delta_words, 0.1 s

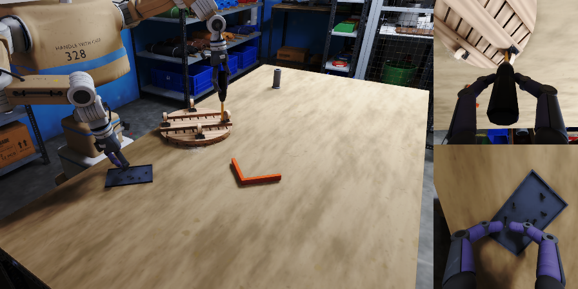R -320 585 831, 15 97 16, 74 0 -67, 8, tips 0 -12 130, 0 12 131. L 21 427 1152, 10 99 -9, 56 2 83, 26, tips 0 20 145, 0 -22 146. Base. Camera 606, 0 51 86, 100 0 0

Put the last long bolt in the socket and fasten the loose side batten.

R right 0 close 1t500501500i500500500 L right 1 up 1 near 1 close 15t500469483i500544474
